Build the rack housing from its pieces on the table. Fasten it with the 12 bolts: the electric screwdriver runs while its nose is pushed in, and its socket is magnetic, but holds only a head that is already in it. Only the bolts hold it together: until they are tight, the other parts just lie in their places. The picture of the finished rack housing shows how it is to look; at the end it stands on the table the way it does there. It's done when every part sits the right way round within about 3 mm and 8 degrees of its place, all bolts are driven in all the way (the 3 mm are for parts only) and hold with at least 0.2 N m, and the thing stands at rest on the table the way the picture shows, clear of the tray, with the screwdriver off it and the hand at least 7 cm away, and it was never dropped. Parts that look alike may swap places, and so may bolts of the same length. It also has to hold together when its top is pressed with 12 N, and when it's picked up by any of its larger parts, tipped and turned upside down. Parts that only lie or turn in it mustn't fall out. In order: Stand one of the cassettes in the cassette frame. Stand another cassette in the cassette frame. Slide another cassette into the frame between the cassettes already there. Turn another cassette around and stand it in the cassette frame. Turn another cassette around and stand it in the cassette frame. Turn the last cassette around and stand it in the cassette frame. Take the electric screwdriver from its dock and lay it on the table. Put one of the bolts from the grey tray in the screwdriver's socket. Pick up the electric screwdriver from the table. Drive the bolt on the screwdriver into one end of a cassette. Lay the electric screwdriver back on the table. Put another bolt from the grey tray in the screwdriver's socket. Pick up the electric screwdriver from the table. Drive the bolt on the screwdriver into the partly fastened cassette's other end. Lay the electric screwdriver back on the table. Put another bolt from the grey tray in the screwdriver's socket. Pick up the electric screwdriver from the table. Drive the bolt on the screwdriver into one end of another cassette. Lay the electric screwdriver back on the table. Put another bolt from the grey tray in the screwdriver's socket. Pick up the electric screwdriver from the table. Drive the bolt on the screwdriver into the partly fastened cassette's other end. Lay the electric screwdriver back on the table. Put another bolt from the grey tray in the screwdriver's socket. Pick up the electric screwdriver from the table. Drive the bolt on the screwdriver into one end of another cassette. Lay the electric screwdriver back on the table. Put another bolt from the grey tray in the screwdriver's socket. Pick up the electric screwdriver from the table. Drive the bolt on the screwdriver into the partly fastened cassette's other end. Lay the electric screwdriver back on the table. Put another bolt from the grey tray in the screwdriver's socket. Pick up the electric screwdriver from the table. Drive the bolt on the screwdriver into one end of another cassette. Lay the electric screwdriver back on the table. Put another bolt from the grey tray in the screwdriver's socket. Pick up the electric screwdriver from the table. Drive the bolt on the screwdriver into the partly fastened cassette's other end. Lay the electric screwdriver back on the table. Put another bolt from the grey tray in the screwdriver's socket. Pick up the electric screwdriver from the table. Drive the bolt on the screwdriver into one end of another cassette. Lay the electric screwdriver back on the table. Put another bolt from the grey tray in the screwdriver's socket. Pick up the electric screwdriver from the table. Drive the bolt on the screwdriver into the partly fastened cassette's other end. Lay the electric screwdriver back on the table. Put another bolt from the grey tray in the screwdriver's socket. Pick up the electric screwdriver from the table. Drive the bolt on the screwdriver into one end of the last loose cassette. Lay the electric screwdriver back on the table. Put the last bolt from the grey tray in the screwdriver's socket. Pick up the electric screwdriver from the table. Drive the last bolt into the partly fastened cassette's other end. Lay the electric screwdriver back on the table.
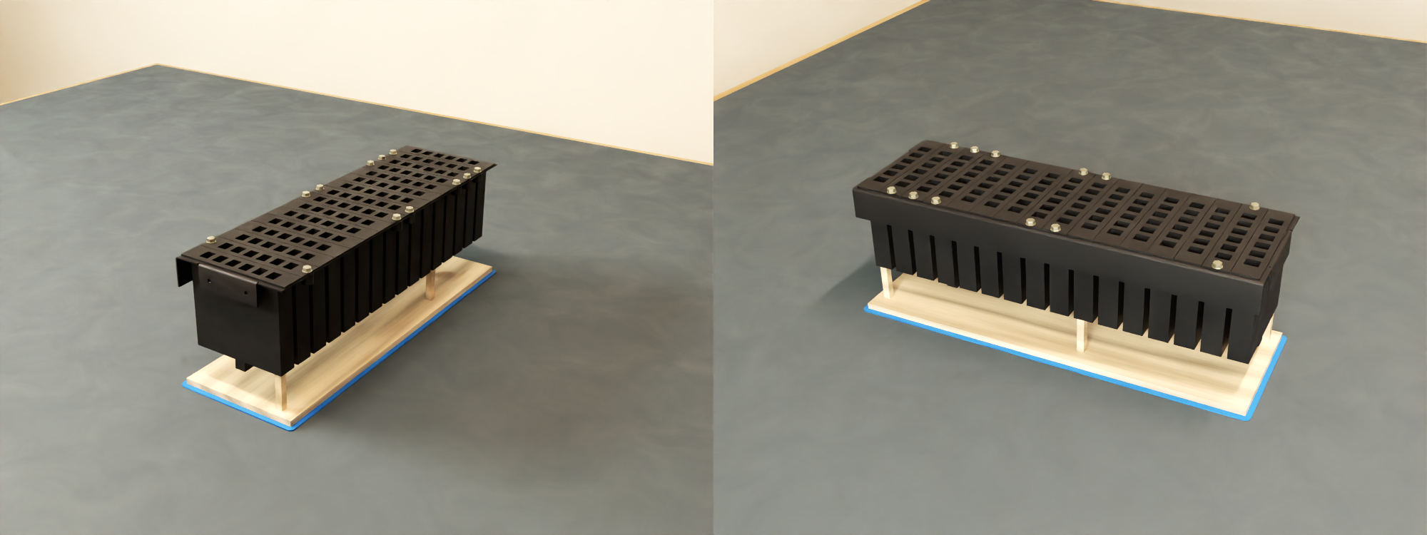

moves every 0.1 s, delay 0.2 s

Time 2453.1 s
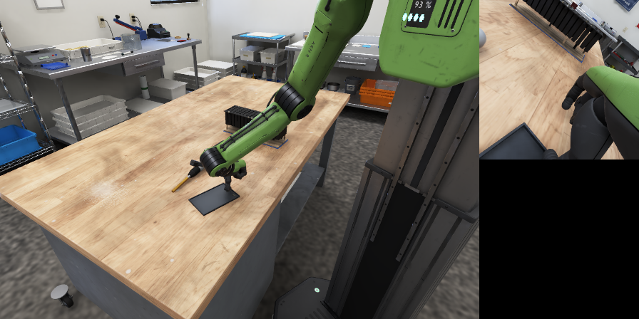C533 R494647443509598517547480586039t515510615i515584616m506543574r490540566e537566429

R497500496500501500500
R496500495500502500500
R496500495
R496500495500502501500
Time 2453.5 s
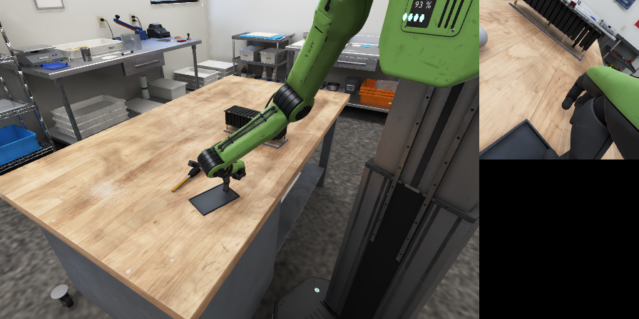C533 R493647441509598517548481585039t515510615i515584616m506543574r490540566e536566428

R497500496
R498500497500501500500
R498500497
hold
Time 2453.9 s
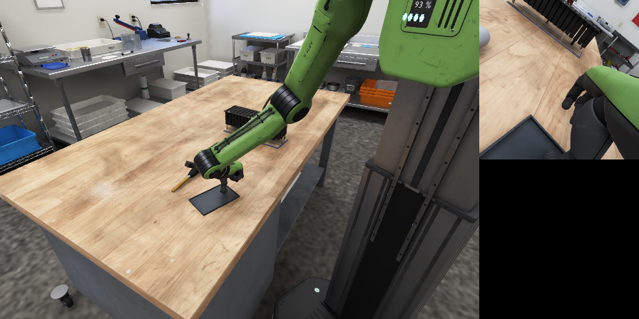C533 R491647439509598517551481584039t515510615i515584616m506543574r490540566e534566426

R500498499
R501497500500499500500
R500496500
R500496499
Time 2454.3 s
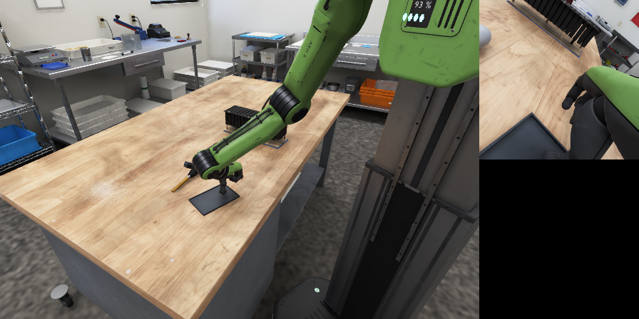C533 R490647439510598517551481584039t515510615i515584616m506543574r490540566e534566425

R500496496
R500497493499499501500
R500498489498499502500
R500498487498500502500
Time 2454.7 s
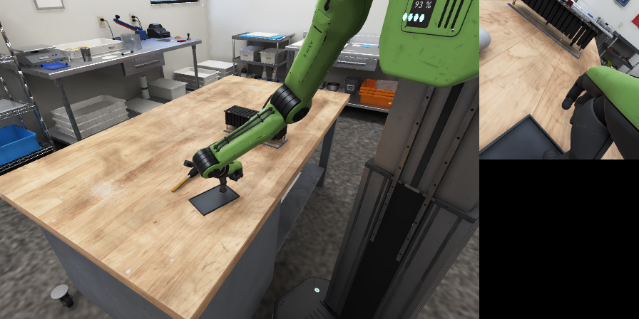C533 R490645438509598517550481584039t515510615i515584616m506543574r490540566e534566426

R499497486498500501500
R498496486498499501500
R499497487498499501500
R500498490498500501500
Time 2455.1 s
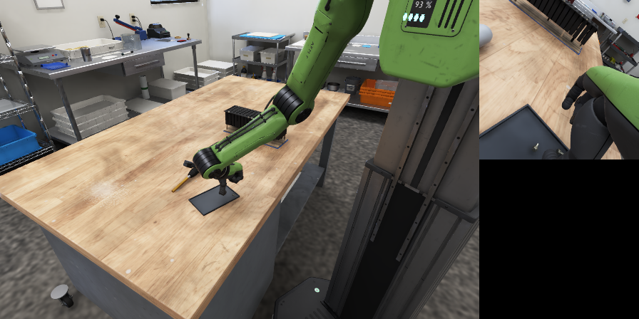C533 R490644433507599514550485585039t515510615i515584616m506543574r490540566e536567425

R501499493499500501500
R501499496
hold
hold
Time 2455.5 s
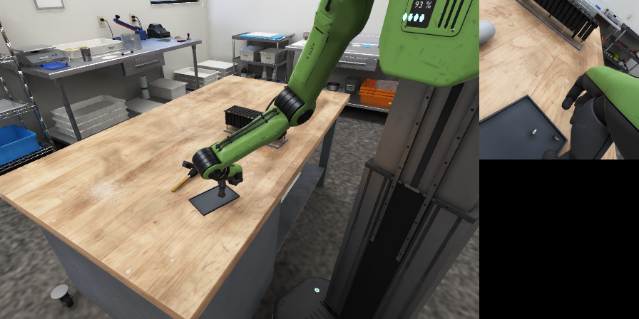C533 R490643428505599511550488586039t515510615i515584616m506543574r490540566e537567424

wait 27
R498500504
R496502511501500499500
R495502515502500499500
R495502516502500498500
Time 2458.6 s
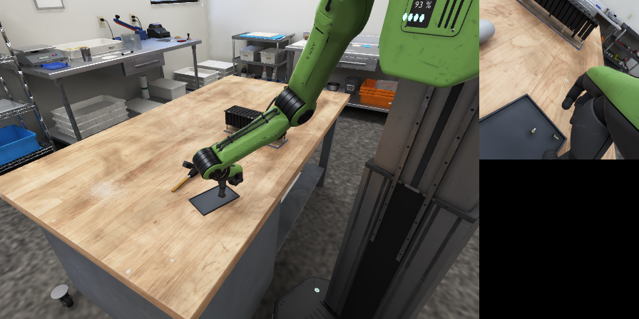C533 R490643429505599511550488586039t515510615i515584616m506543574r490540566e537567424

R496502517503500498500
R497501517503500498500
R498504512502501499500
R500510506501503500500
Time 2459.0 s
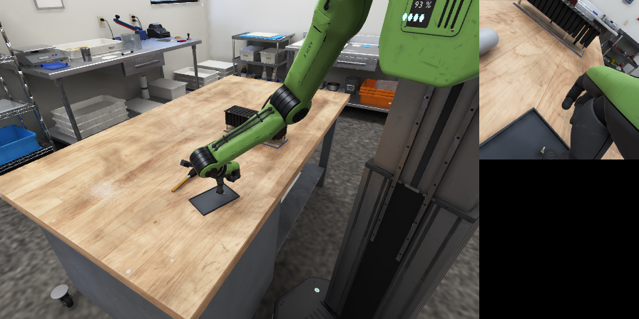C533 R488644436508599515549483585039t515510615i515584616m506543574r490540566e534566425

R501510502
R500506500500502500500
R500502499
R501501498
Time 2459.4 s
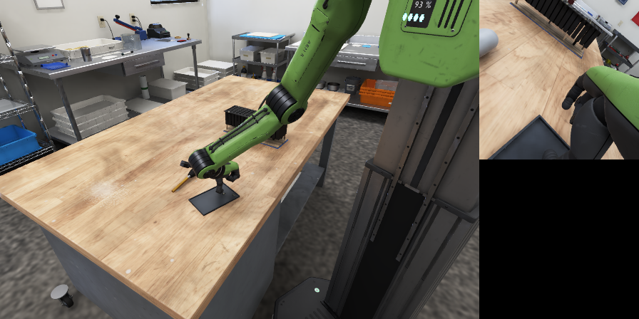C533 R487647439509598516551481584039t515510615i515584616m506543574r490540566e531566424

R502501498
R502500497500501501500
R502500496
R503500495500501500500
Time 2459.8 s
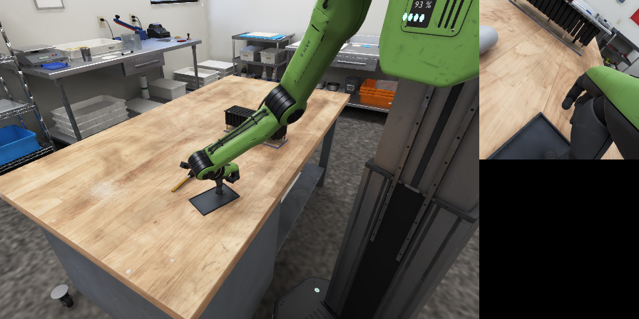C533 R487648439509598516552482583039t516510615i515584616m506543574r490540566e530566423

R504500495
R504500496t499498500
R505500497
R505500498
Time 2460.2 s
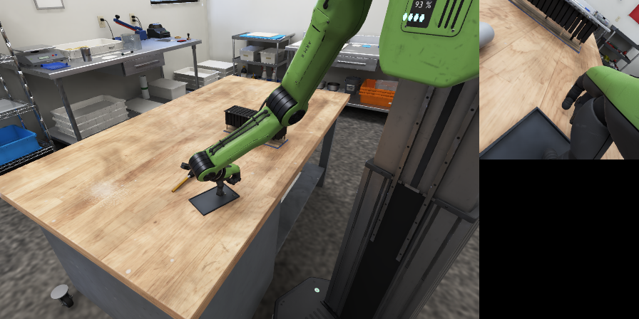C533 R489648436509598516554482582039t516510615i515584616m506543574r490540566e531567423

R506500499
R506500499t499499501
R506500500
R506500501
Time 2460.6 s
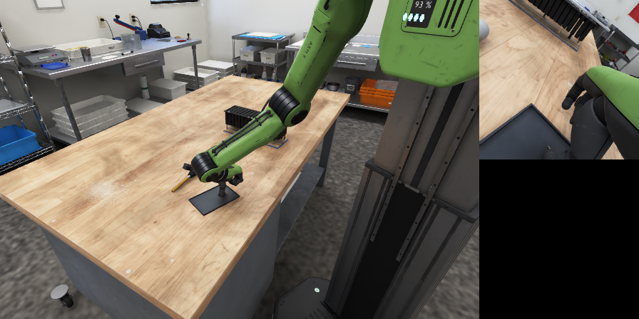C533 R491648435509598516554482582040t515509615i515584616m506543574r490540566e533567423

R505500502
Rt498499500
R502499502500499499500
R501497502t498501499i500498498
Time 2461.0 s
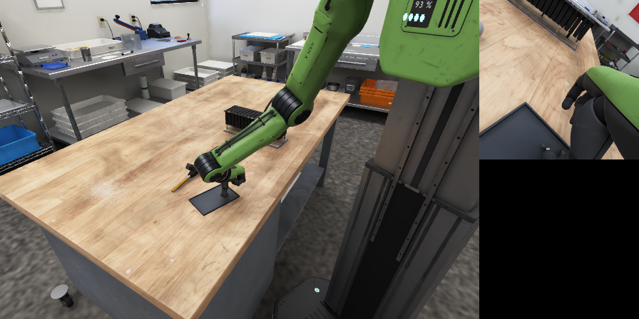C533 R492648435508598516554482582040t516509616i515584616m506543574r490540566e535567424

R500494502t501510491i501490491
R499493502500499500500t503513491i502488492
R500495499500498500500t503511493i502490495
R500497495499499501500t501508498i501491499
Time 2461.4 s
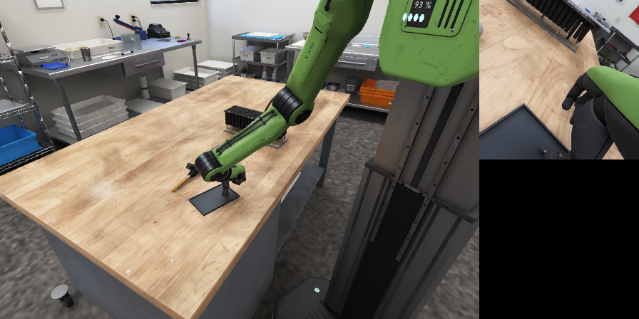C533 R493646435509598516553482583035t514512613i515580613m506543574r490540566e536567425

R500499491498499501500t501509500i501489500
R499499488497498502500i501495500
R500498487497498502500t501505500i501495500
R500498488497499502500t500501500i500499500
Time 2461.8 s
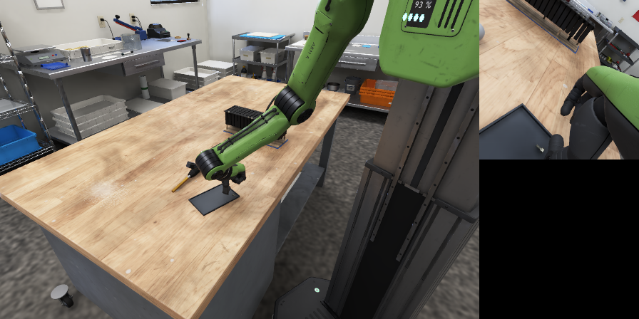C533 R493645434508599515551483584015t517525607i517566608m506543574r490540566e537567425

R501498492t499497499i500495499m500500499r500500498
R500499495499499501500t500501498i501493497m500500497r500500497
R500500497t500503498m500500497r500500497
Rm500500497r500500497
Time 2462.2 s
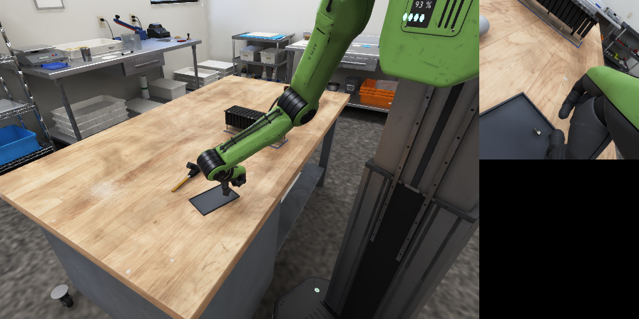C533 R492644429505599511550488586009t517529607i518562608m506543574r490540566e539568425

R500500499500500500500t500503499i500499500m500500497r500500497
Rt500498502i499505503m500500499r500500499
Rt500502501m500499503r500500504
hold
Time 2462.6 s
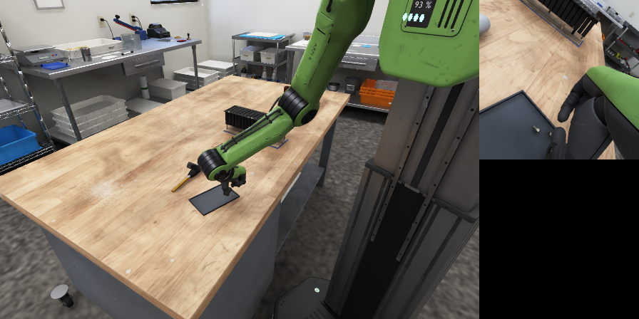C533 R492644428504599510549489586003t517532605i519556605m506543570r490540562e540568425

Ri500501500m500500502
Rt500500501m500501502
R500500500
hold
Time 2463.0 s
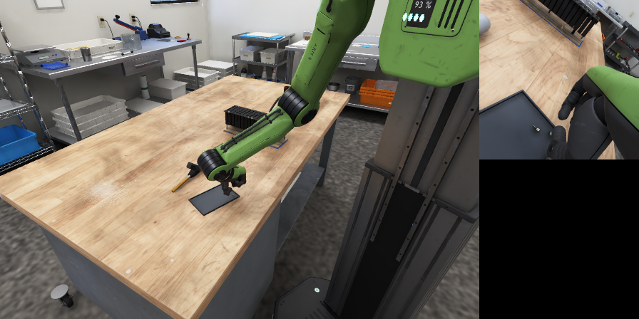C533 R492644428504599510549489586003t517533606i518561608m507543573r490540566e539568425

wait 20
R499501500
R497502501
R494504502
R493506503
R493508503499500500500
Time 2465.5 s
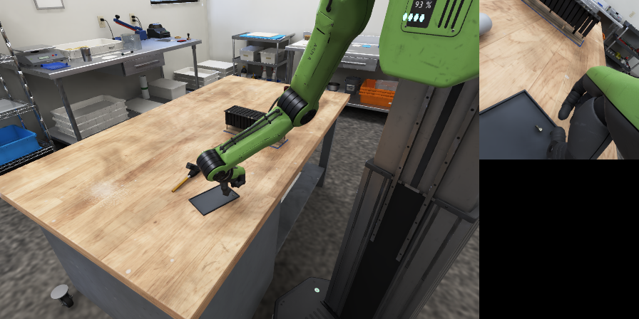C533 R491645428504599510549489586004t517533607i518561608m507543574r490540566e539568424

R493510503
R495510503500501500500
R497509501500502500500
R499507500500502500500
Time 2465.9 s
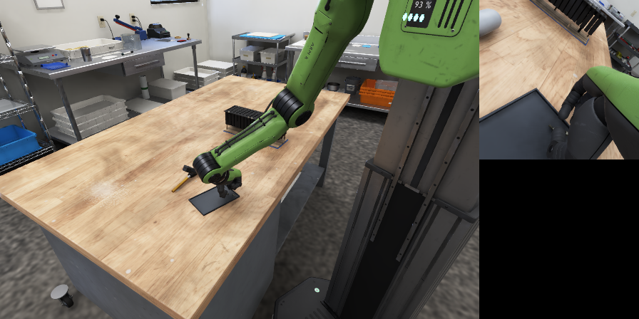C533 R489649430505599509550490586004t517533607i518561608m507543574r490540566e535568423

R500505500500502500500
R500503500
hold
R501501500t501500500
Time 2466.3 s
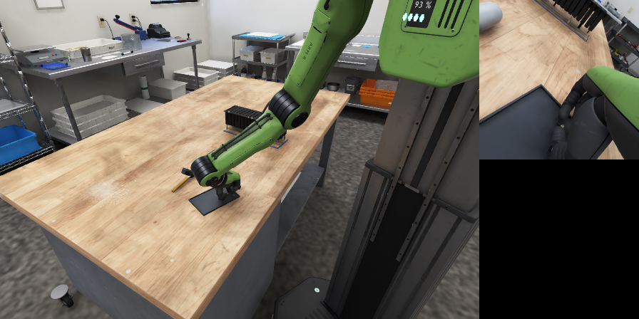C533 R488652430505599509552490585004t517533606i518561608m507543574r490540566e533568420

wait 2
Rt500504500i500495500
Rt500504501
Ri501495500
Ri501495500
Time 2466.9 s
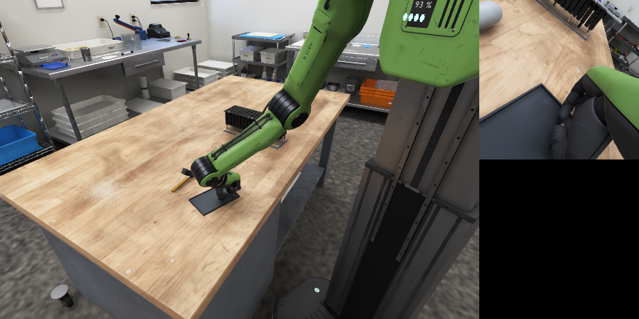C533 R488652430505599509552490585000t518536606i518558608m507543574r490540566e532568420

Ri501495500
Rt500501500
Rt500500499i500498499
Rt500503498i500496497m500500498r500500498
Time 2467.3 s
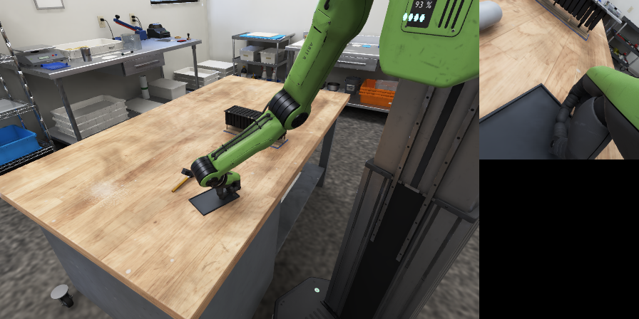C533 R488652430505599509552490585000t518538606i519552608m507543574r490540566e532568420

Rm500500497r500500497
Ri501496498m500500497
R500500500m500500497r500500497
Rm500500497r500500497
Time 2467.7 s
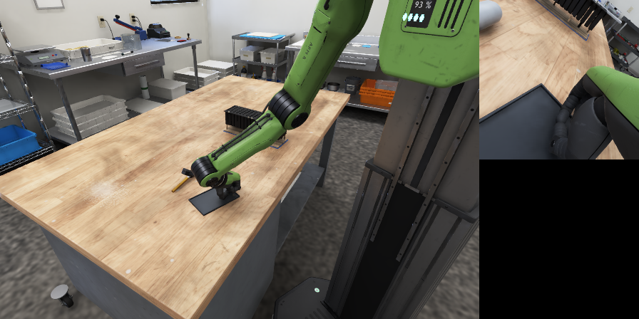C533 R488652430505599509552490585000t517539606i519552608m507543572r490540563e533568420

Rm500500497
Rm500500497r500500497
Rm500500497r500501498
hold
R500498500500499500500m500501498r500501499
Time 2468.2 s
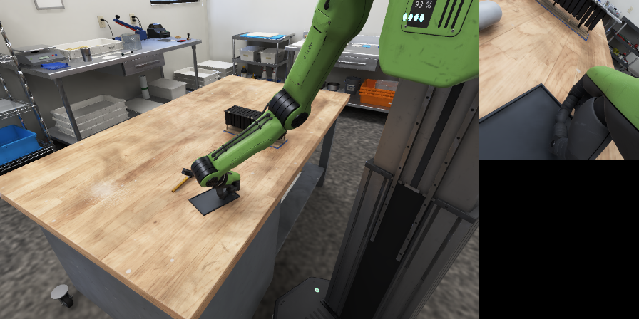C533 R488652430505599509552490585000t517539606i520551608m507543567r490540560e533568420

R500495500r500501499
R501492501500498500500
R501491500500498500500
R502490498500498500500
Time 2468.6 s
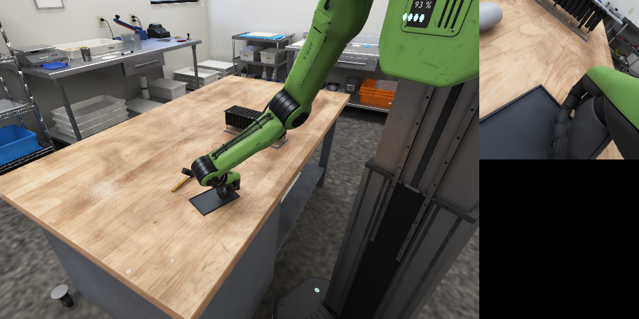C533 R488651430505599509552490585000t517538606i520551608m507544565r490542558e533568421

R504491497500498500500
R505492497
R505494496
R505495496
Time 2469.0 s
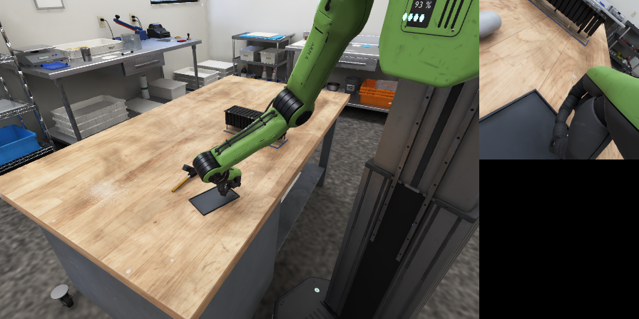C533 R489647429504599509549490587000t517538606i520551608m507544565r490542558e536568423

R504495497
R504497498
R503499498
hold
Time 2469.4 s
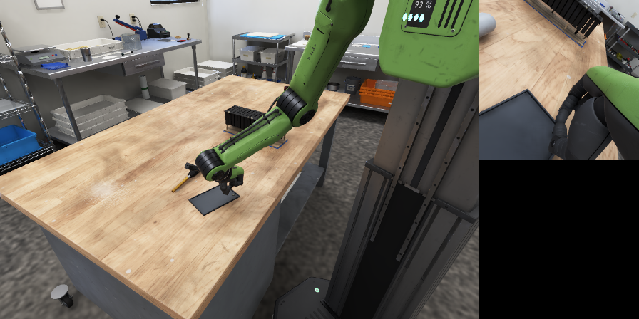C533 R491644428504599509548490587000t517538606i520551608m507544565r490542558e538568424

hold
R500500500
hold
hold
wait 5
